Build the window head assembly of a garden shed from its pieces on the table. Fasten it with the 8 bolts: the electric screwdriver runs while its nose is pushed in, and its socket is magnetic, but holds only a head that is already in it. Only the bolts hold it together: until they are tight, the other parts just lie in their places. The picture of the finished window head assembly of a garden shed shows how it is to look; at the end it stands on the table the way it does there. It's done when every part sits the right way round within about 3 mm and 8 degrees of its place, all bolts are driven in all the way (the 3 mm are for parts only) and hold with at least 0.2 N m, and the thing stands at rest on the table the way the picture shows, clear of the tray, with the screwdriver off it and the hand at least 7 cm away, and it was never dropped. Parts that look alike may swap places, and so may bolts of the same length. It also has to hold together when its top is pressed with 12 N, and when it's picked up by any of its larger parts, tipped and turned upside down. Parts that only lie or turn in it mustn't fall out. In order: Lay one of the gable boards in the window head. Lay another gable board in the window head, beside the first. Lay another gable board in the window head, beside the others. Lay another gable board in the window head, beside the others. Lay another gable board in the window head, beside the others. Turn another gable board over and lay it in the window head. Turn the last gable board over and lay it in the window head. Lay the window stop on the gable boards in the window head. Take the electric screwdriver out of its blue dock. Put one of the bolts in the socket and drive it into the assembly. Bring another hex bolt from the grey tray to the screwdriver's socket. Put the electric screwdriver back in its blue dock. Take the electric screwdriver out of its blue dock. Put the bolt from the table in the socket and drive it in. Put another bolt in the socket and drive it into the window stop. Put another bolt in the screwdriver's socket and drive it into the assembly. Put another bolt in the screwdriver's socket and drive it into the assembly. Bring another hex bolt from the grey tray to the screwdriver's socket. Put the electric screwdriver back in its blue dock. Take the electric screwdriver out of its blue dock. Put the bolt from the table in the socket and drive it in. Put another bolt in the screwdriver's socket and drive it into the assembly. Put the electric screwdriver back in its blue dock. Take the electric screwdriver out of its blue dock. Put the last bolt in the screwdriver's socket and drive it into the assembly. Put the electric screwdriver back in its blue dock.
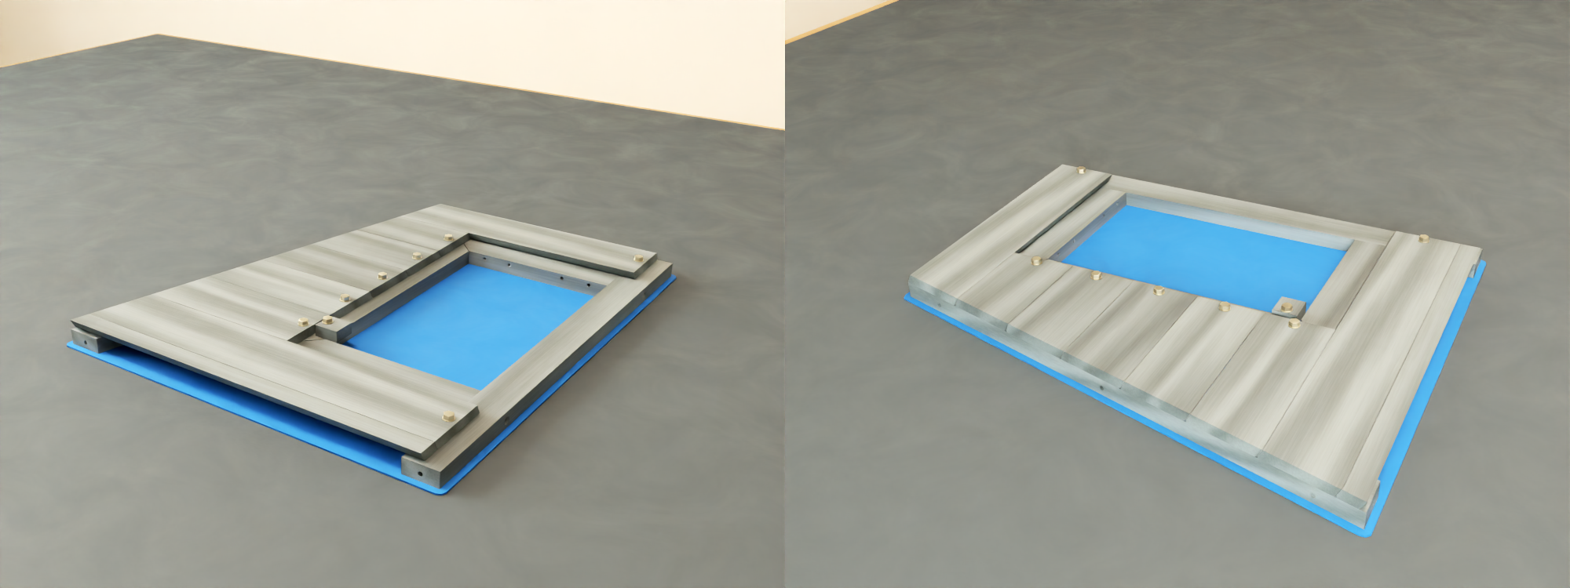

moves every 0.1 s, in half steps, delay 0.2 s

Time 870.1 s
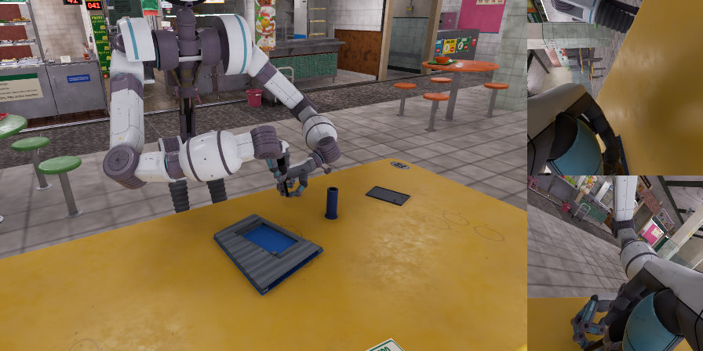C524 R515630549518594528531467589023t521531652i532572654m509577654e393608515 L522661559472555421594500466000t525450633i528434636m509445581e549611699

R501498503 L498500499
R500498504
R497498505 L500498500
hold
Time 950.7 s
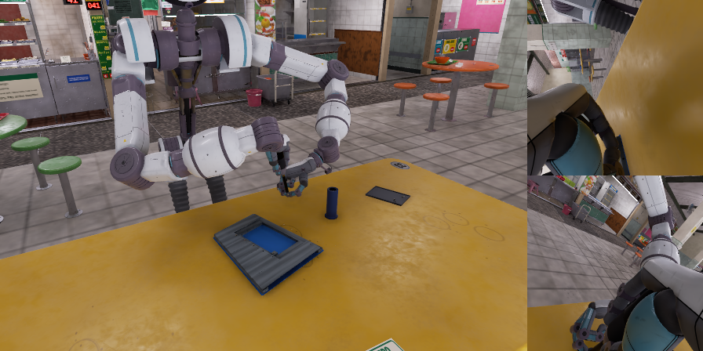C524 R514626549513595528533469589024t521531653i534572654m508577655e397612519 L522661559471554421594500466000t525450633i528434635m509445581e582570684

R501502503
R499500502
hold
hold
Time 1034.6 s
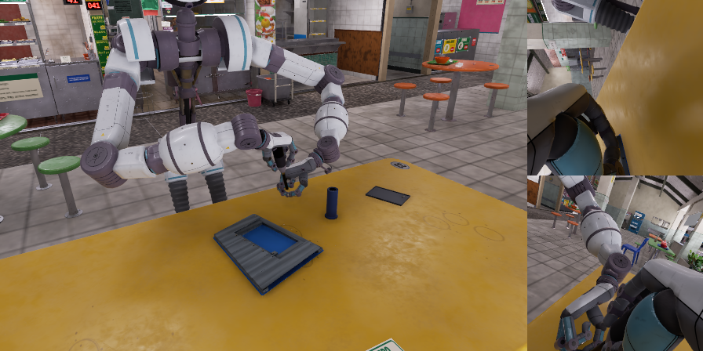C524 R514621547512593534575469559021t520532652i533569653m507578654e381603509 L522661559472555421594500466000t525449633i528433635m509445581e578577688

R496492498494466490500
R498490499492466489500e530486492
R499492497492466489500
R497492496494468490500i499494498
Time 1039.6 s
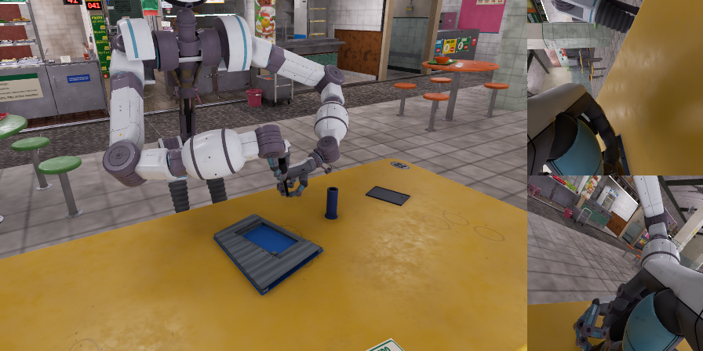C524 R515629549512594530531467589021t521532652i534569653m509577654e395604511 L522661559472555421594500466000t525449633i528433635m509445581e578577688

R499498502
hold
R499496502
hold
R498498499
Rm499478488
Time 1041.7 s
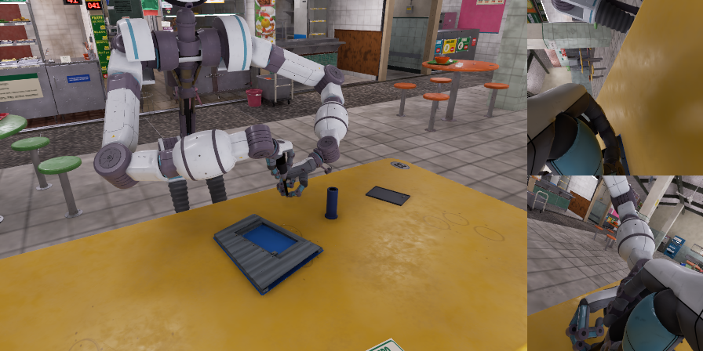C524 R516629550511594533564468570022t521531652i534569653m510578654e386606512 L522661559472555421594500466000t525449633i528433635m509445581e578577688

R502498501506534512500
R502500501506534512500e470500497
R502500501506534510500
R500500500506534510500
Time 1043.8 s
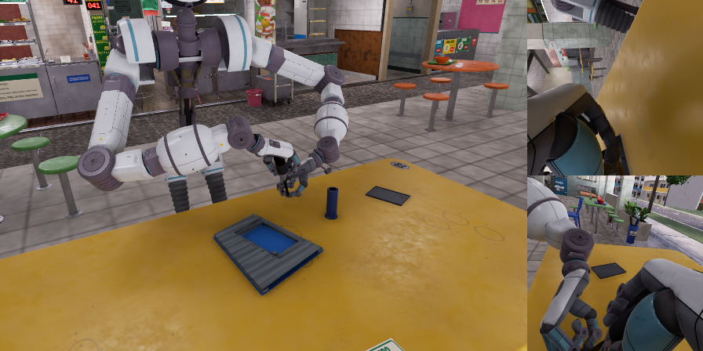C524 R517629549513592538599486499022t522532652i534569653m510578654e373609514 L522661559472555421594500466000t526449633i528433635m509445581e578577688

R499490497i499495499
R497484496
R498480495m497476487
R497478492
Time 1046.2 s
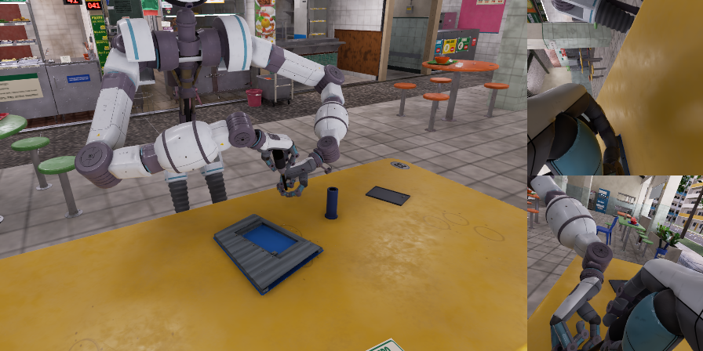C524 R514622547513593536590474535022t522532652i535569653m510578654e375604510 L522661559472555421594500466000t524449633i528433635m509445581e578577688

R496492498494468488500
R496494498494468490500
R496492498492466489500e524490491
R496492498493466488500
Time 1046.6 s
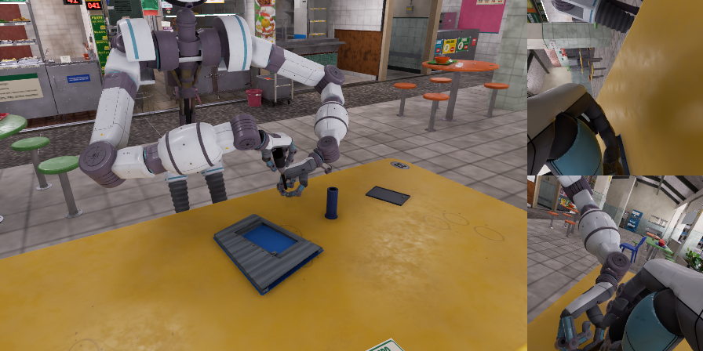C524 R514621546512593534578469554022t522532652i535569653m510578654e379603509 L522661559472555421594500466000t524449633i528433635m509445581e578577688

R495492497494468488500
R495492497494468490500
R496492498494466490500t502530491
R496492498494466490500i499496499
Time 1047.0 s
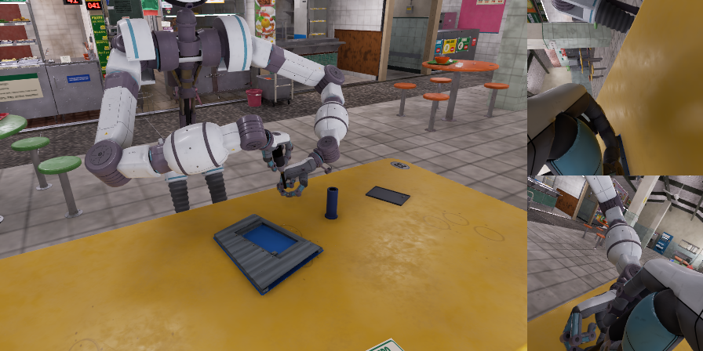C524 R513620546513594533559466573021t522532652i535569653m510578654e384602508 L522661559472555421594500466000t524449633i528433635m509445581e578577688

R496494498494470490500
R498494499494474490500e523486493
R498496499494480493500
R498494499497486496500
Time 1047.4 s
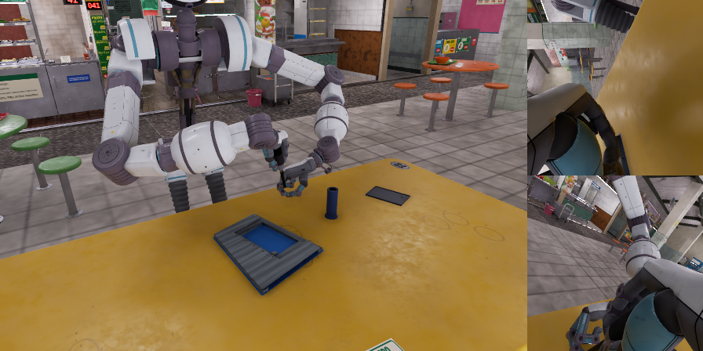C524 R512619546514594532538466586021t523532652i535570654m510578654e390600508 L522661559472555421594500466000t524449633i528433635m509445581e578577688

R498496499498492499500
hold
R500498500
hold
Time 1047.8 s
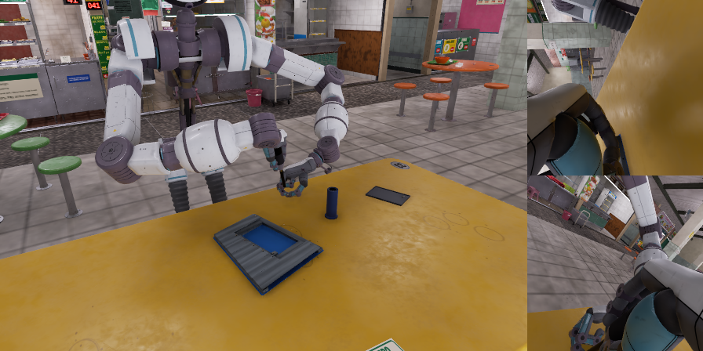C524 R512619545513594531531466589021t523532652i535570654m510578654e392599507 L522661559472555421594500466000t524449633i528433635m509445581e578577688

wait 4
Lt501497498
hold
R504502502
R510508502
R511516505
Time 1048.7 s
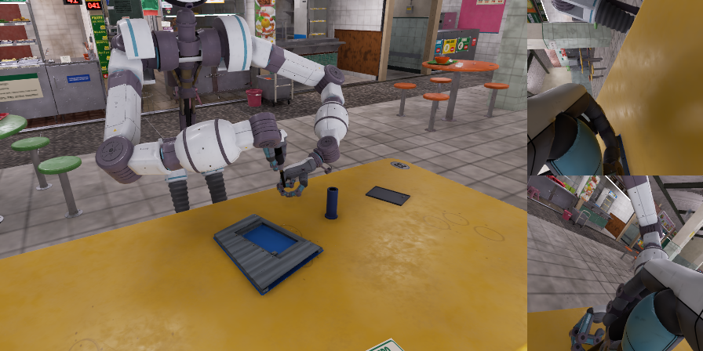C524 R512619545513594531531466589021t523532652i535570654m510578654e393599507 L522661559472555421594500466000t525449633i528433635m509445581e578577688

R507522508
R505524509
R505522509
R505520509
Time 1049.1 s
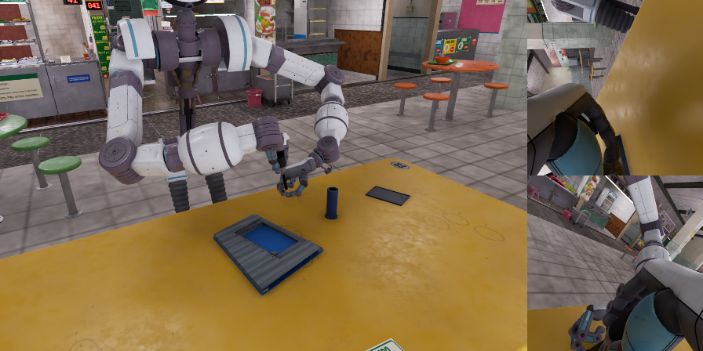C524 R514623547513594531531466589021t523532652i535570654m510578654e394601509 L522661559472555421594500466000t525449633i528433635m509445581e578577688

R504516506
R503510504
R501504503
hold
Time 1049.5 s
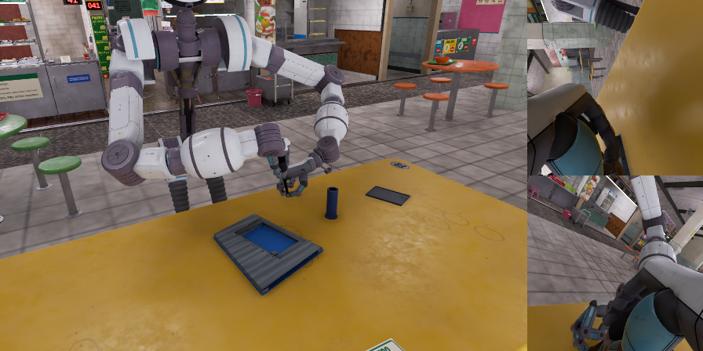C524 R515628548513594531531466589021t523532652i535570654m510578654e395603510 L522661559472555421594500466000t525449633i528433635m509445581e578577688

hold
hold
R500498500
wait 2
R500498500
R500500500
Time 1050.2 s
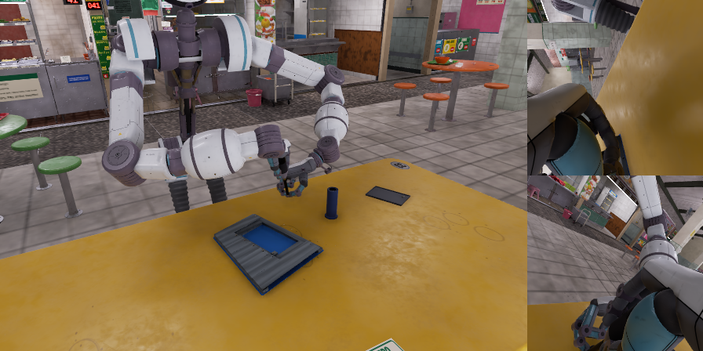C524 R515629549513594531531466589021t523532652i535570654m510578654e395603511 L522661559472555421594500466000t525449633i528433635m509445581e578577688

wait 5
R500498500
R502500501
hold
hold
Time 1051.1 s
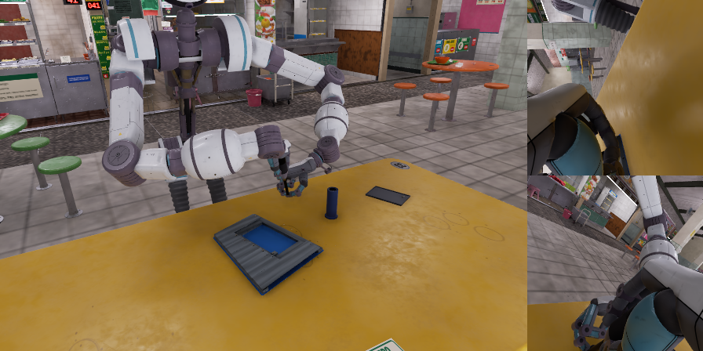C524 R515629549513594531531466589021t523532652i535570654m510578654e395603511 L522661559472555421594500466000t525449633i528433635m509445581e578577688

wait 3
R499498502
R499500502
Rt501529490
R500500500
hold
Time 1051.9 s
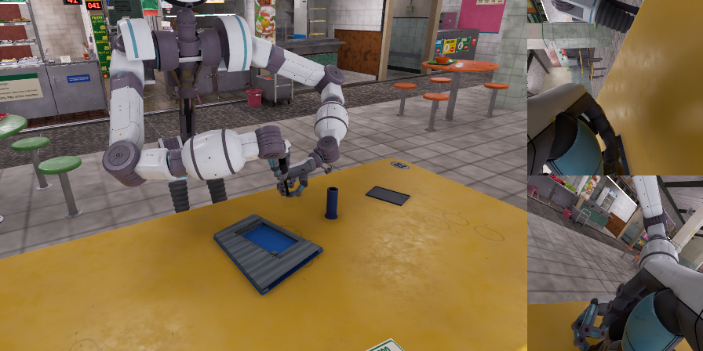C524 R515629549513594531531466589021t523532652i535570654m510578654e395604511 L522661559472555421594500466000t525449633i528433635m509445581e578577688

Rm497477488
hold
hold
hold
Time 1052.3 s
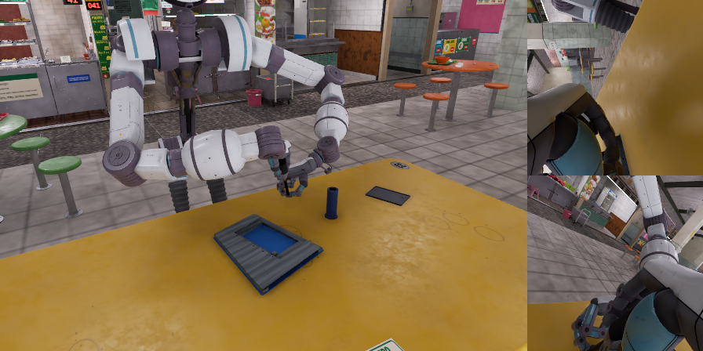C524 R515629549513594531531466589021t523532652i535570654m508577654e395604511 L522661559472555421594500466000t525449633i528433635m509445581e578577688

R500494500m499478489
R498490499t500529491
Ri498495498
R496496498
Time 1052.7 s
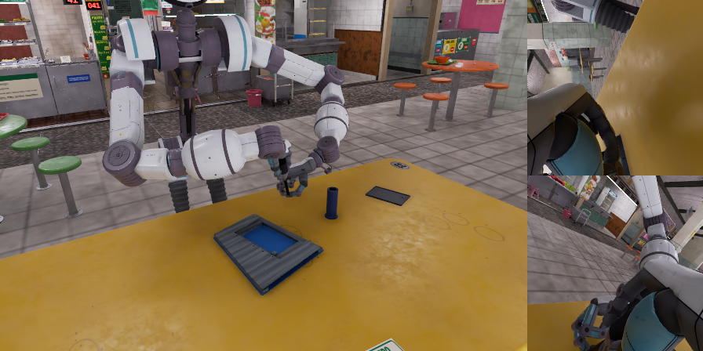C524 R515629549513594531531466589021t523532652i535570654m507577654e395603511 L522661558472555421594500466000t525449633i528433635m509445581e578577688

R497500501m500479489
R498502504t499528491
R499502502i499494498
R501502498m502480490
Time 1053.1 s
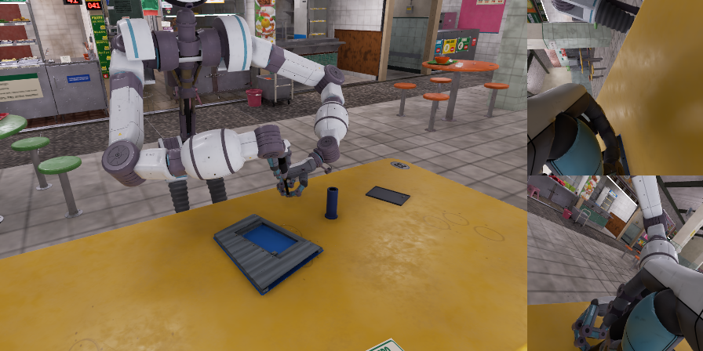C524 R515629549513594531531466589020t523533652i534570654m505577654e394604511 L522661559472555421594500466000t525449633i528433635m509445581e578577688

R502502496
R504500497t498528491i499495498
R504498500m500478489
R504498502
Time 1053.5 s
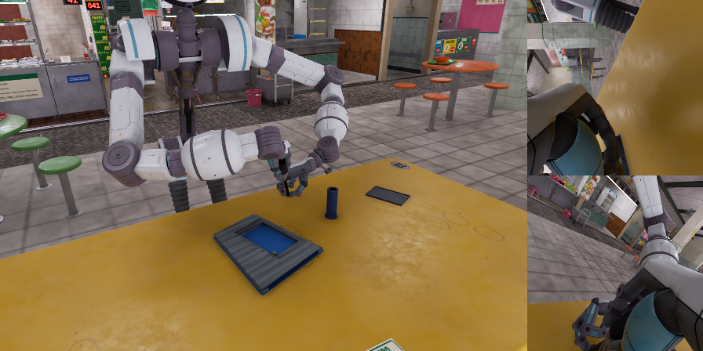C524 R515630549513594531531466589021t523533652i535569654m508578654e395604511 L522661559472555421594500466000t525449633i528433635m509445581e578577688

R504498502
R503498504
R500498504
R498498504
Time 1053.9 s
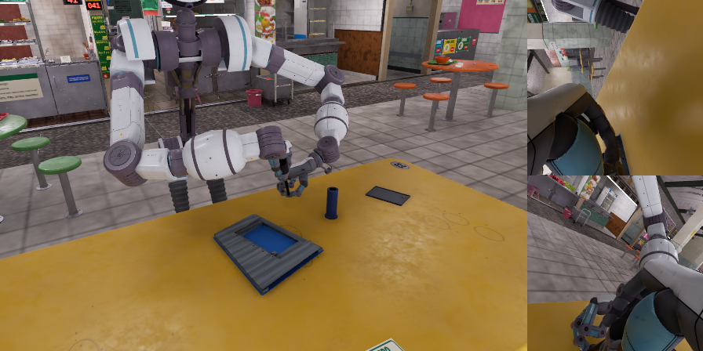C524 R516629549513594531531467589021t523532652i535569654m508577654e396604511 L522661559472555421594500466000t525449633i528433635m509445581e578577688

R496498503
hold
R497498501t497528490 Lt500498499
R496498498e495496496
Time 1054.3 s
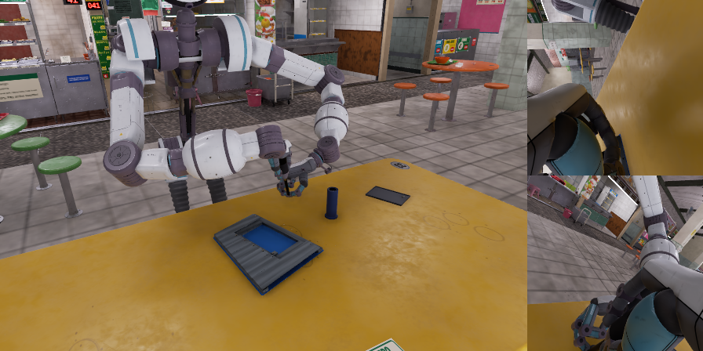C524 R516629549513594531531467589021t523532652i535569654m508578654e395604511 L522661559472555421594500466000t526449633i528433635m509445581e578577688

hold
Rt497528491
R501498498i499496499
hold
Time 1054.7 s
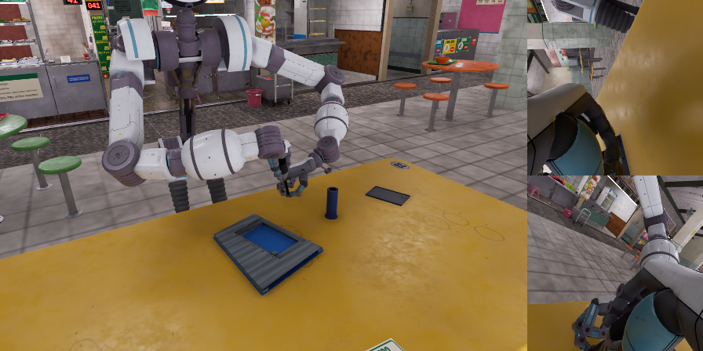C524 R515629549513594531531466589021t522532652i535569653m508578654e394603511 L522661559472555421594500466000t525449633i528433635m509445581e578577688

R503498499
R503498499
hold
R502498501
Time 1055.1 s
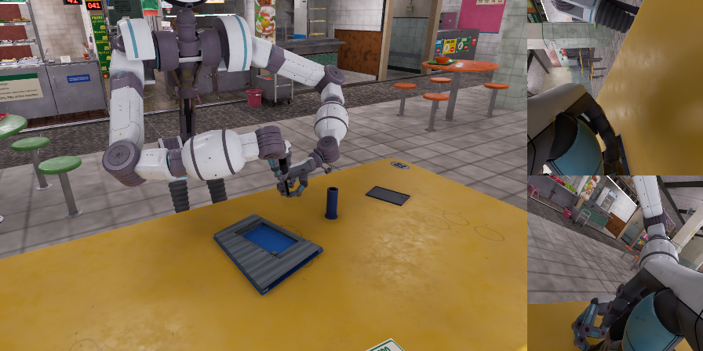C524 R516629549513594531531466589021t522532652i535569654m508578654e395603511 L522661558472555421594500466000t525449633i528434635m509445581e578577688

hold
R499498502
hold
R497498501
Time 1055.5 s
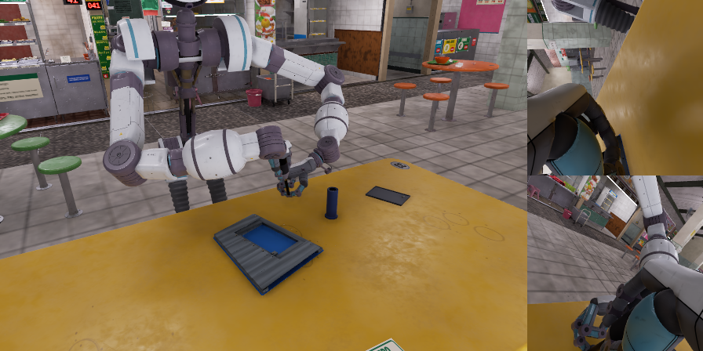C524 R516629549513594531531466589021t522532652i535569654m508578654e395603511 L522661559472555421594500466000t525449633i528434635m509445581e578577688

R497498501t497528491
hold
hold
hold
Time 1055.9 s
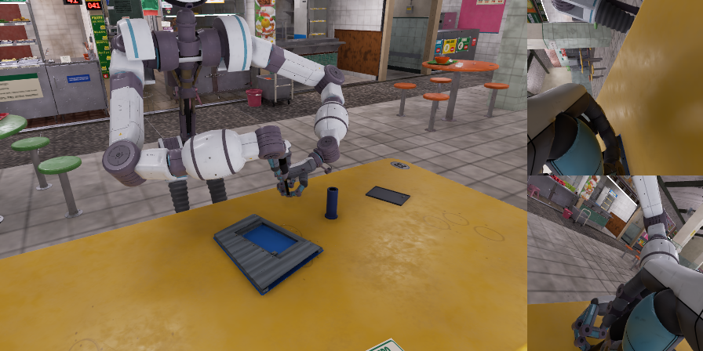C524 R515629549513594531531466589021t522532652i535569654m508578654e395603511 L522661559472555421594500466000t525449633i528434635m509445581e578577688

Lt499497499
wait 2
Rt497528491
hold
R500500500500502500500
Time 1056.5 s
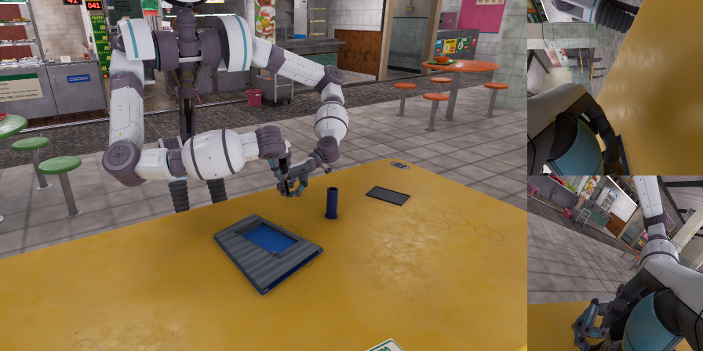C524 R515629549513594531531466589021t522532652i535569654m508578654e395603511 L522661559472555421594500466000t525449633i528433635m509445581e578577688

R502500501502516505500
R502498501505528509500
R500498500506534512500
R501498498507534512500
R503498499506534510500t497528491e467504500
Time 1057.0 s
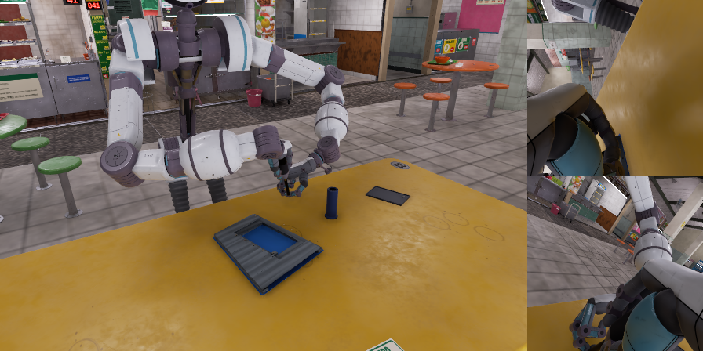C524 R516629549512594531545466583021t522532652i535569654m508578654e390605511 L522661559472555421594500466000t525449633i528433635m509445581e578577688

R503500499506534510500i498496498
R500498500506534510500
R502498501506534512500
R502498501506536512500
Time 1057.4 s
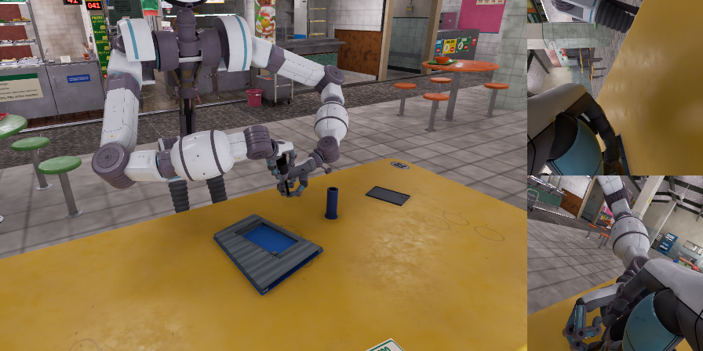C524 R516629549512593534567468566021t521532652i534569653m508578654e384606511 L522661559472555421594500466000t525449633i528433635m509445581e578577688

R502500501506536510500i499495498
R499500502505534509500
R500500500505534509500e474498499
R500498500506534510500i499496499
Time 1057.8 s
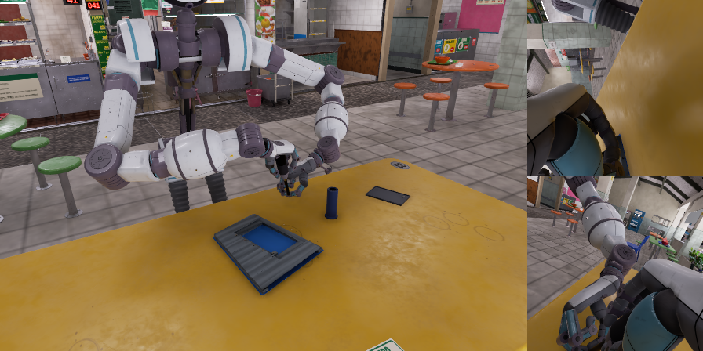C524 R516629549512593535585472545021t521532652i534569653m508578654e378606512 L522661559472555421594500466000t525449633i528433635m509445581e578577688

R501498498506534512500
R501500498504534511500
R501500498504534511500i499496498
R501500498506534512500
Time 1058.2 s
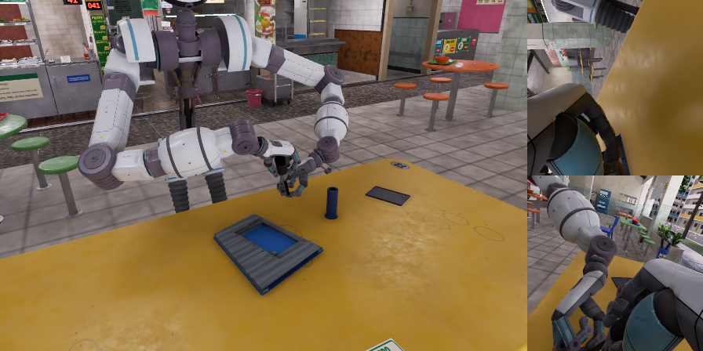C524 R517629549513592537596480517021t521532652i534568654m508578654e374606512 L522661558472555421594500466000t525449633i528433635m509445581e578577688

R501500498504534511500
R502500501503528508500
R502500501500516504500
R502500501496496498500
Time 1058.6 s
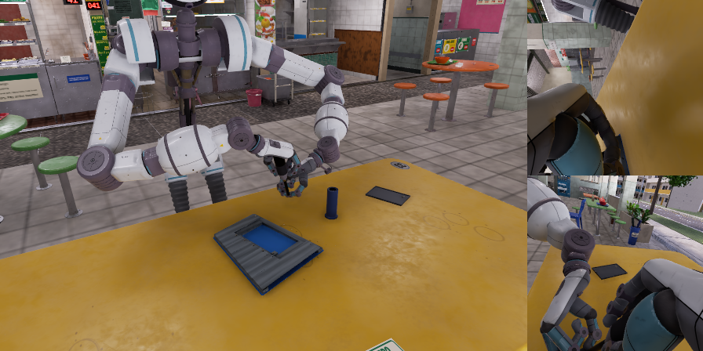C524 R517629549514592538599487495021t521532652i534568653m508578654e373609514 L522661558472555421594500466000t525449633i528433635m509445581e578577688

R500500500494484493500
R500502500496488494500
hold
hold
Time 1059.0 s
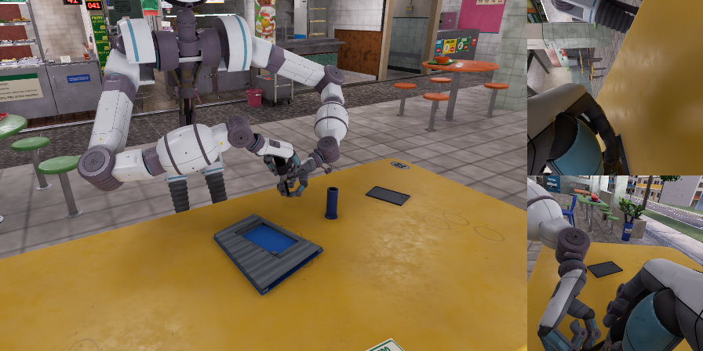C524 R517630549514592537599486498021t521532652i534568653m508578654e373608513 L522661558472555421594500466000t525449633i528433635m509445581e578577688

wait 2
R500498500
R500496500
R499490497t499529491
R498484495
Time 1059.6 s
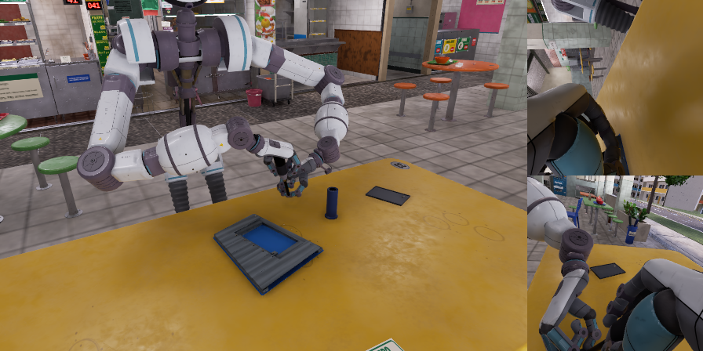C524 R517629549514592537599486499021t521532652i534568653m508578654e373608513 L522661558472555421594500466000t526449633i528433635m509445581e578577688

R496480494
R496480494
R498482495
R498486495
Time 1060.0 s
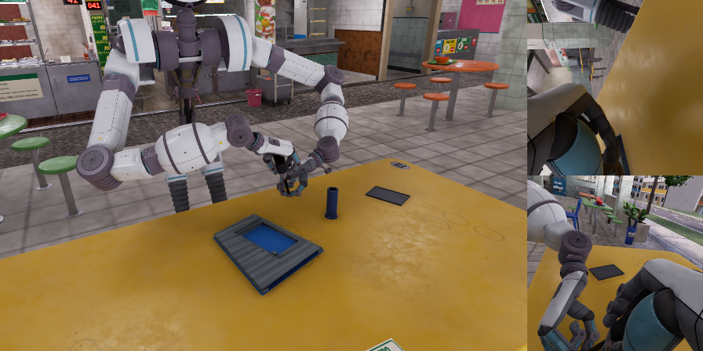C524 R516626548514592537599485498021t520532652i534568653m508578654e373607512 L522661559472555421594500466000t524449633i528433635m509445581e578577688

R499490497
hold
hold
hold
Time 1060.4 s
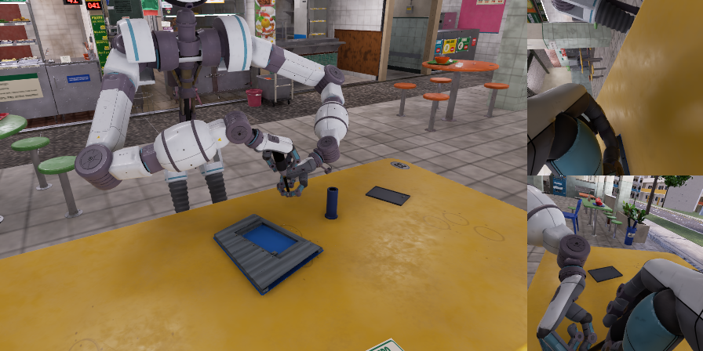C524 R516624547514592537599485498021t520532652i534568653m508578654e373606512 L522661559472555421594500466000t524449633i528433635m509445581e578577688

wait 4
R498498499499498502500
R498498499498496499500
R498496499497492496500
R497494501496484494500
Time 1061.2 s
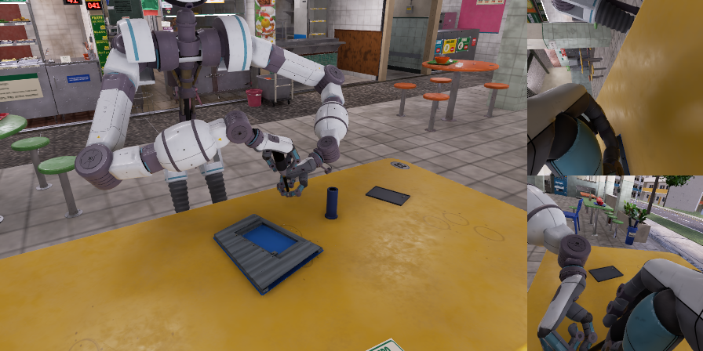C524 R516624547514592537599485500021t520532652i534568653m508578654e373606511 L522661559472555421594500466000t524449633i528433635m509445581e578577688

R497492501494478493500
R496492498495472491500
R497492496494468488500t500529491 Li500503499
R497492496493466488500e510486489
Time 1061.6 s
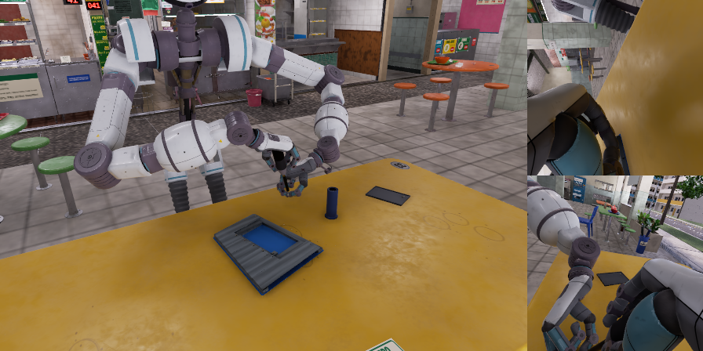C524 R516623547513592536597480516021t520532652i534568653m508578654e373604510 L522661559472555421594500466000t524449633i528433635m509445581e578577688

R496492498492466489500
R496492498494466490500
R498494499494468488500
R497494501494468488500
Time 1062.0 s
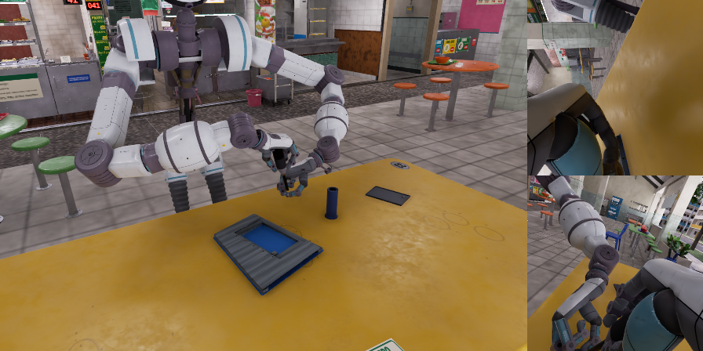C524 R515622547513593534587473541021t521532652i534568653m508578654e376602508 L522661559472555421594500466000t524449633i528434635m509445581e578577688

R496492498494468490500
R496490498492466489500
R496492498493466488500
R496492498494468490500
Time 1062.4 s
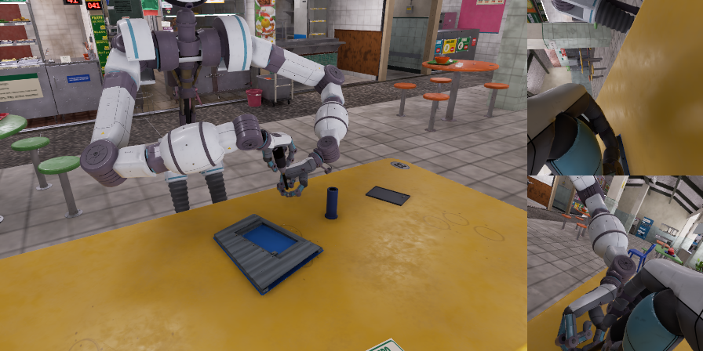C524 R514621546513594532571468562021t521532652i534568653m508578654e381601508 L522661559472555421594500466000t524449633i528434635m509445581e578577688

R496492498494468490500e528486491
R498492499492466489500
R496492498492468489500
R496492498494472490500
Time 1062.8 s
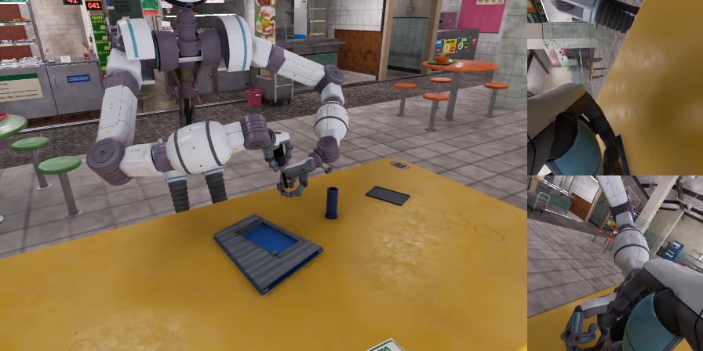C524 R513620546514594531548466581021t521532652i534568653m508578654e387600507 L522661559472555421594500466000t524449633i528434635m509445581e578577688

R498492499494476493500
R500496500495482496500
R500496500497490496500
R500496500498496499500
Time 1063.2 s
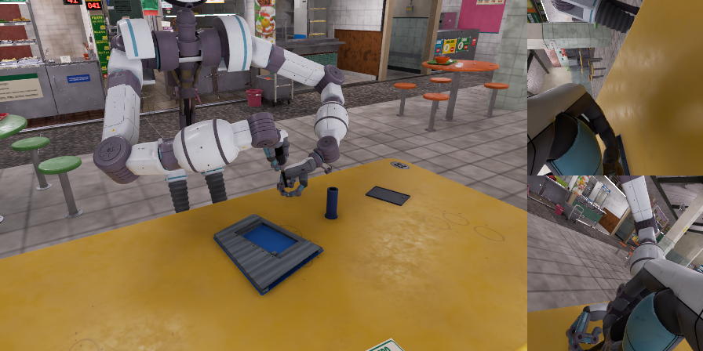C524 R513619546515594530533467588021t521532652i534568653m508578654e392598507 L522661559472555421594500466000t524449633i528434635m509445581e578577688

hold
R500498500
hold
hold
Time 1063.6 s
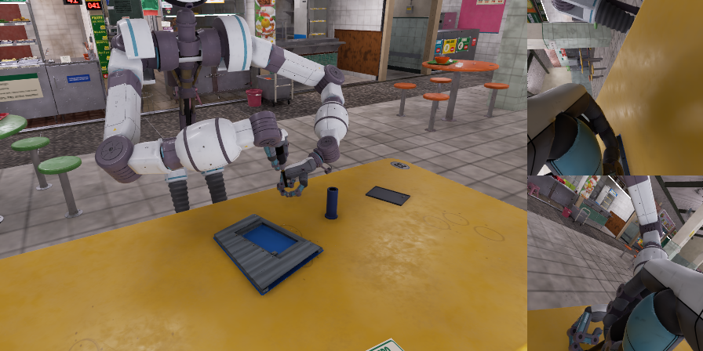C524 R513619546514594530531467589021t521532652i534568653m508578654e392598507 L522661559472555421594500466000t524449633i528434635m509445581e578577688

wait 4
Rt501529491
hold
hold
hold
R500506500
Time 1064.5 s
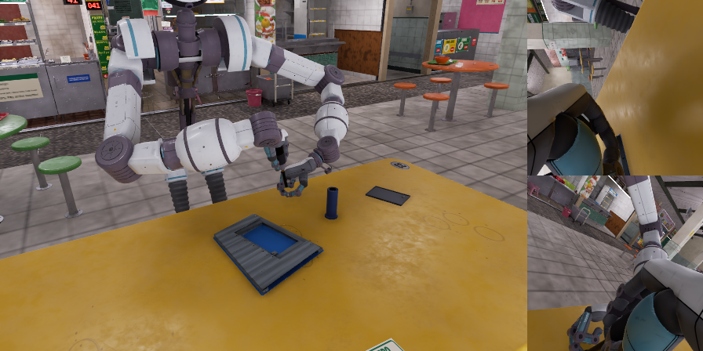C524 R513619546514594530531467589021t521532652i534569653m508578654e392598507 L522661559472555421594500466000t524449633i528434635m509445581e578577688

R501514503
R504522506
R505524509
R506524510
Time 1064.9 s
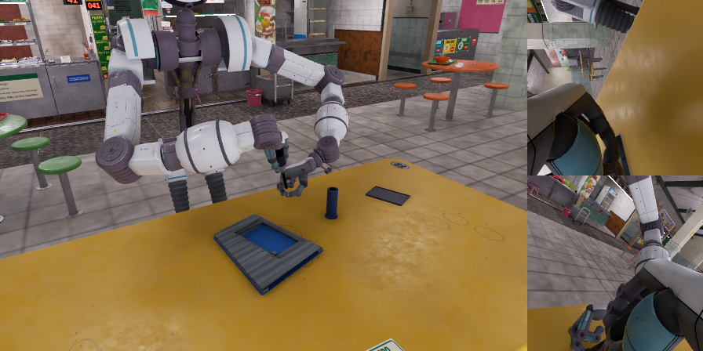C524 R513622546514594530531467589021t521532652i534569653m508578654e393600508 L522661559472555421594500466000t524449633i528434635m509445581e578577688

R505522509
R503518508
R499514506
R497508505e496500498
